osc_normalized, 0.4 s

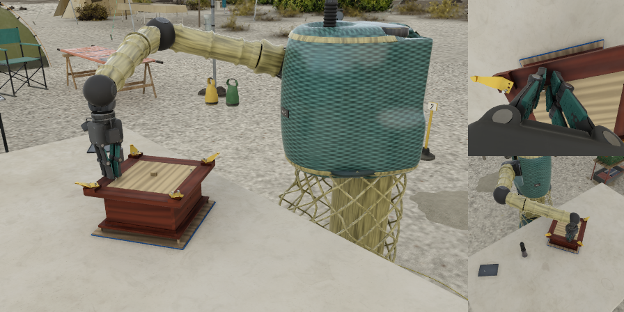R 795 128 165, -1 5 -100, -89 -45 -1, 12. Base. Camera 788 1321 661, -27 -89 -37, -96 30 -1

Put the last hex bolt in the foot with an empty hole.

[0.017, -0.180, 0.262, -0.042, -0.018, -0.093, 0.77, 0.000, 0.000, 0.000]
